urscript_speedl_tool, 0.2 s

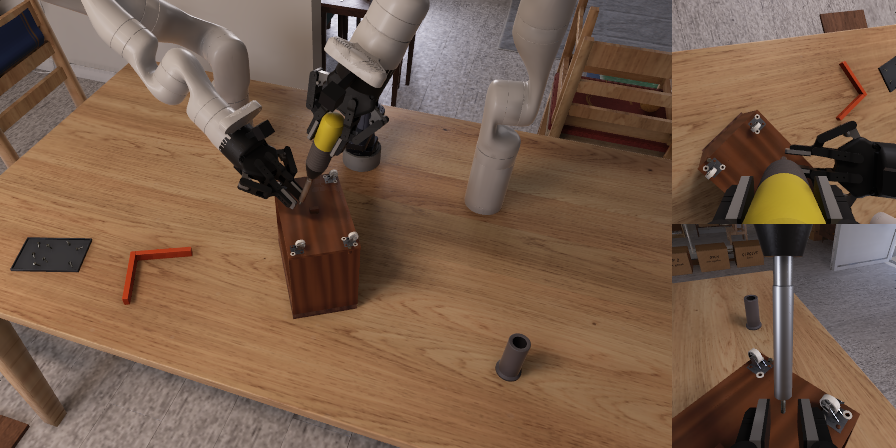R -81 709 776, 70 43 -56, -62 0 -78, 17. L -9 534 718, -43 90 -5, -79 -34 51, 37. Camera 967, 0 71 70, 100 -1 0

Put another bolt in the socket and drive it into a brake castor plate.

speedl(in_tool([-0.028, 0.003, -0.086, 0.02, 0.00, 0.05]), a=5) # right
rq_move(204) # right
speedl(in_tool([0.000, 0.000, 0.000, 0.00, 0.00, 0.00]), a=5) # left
rq_move(179) # left
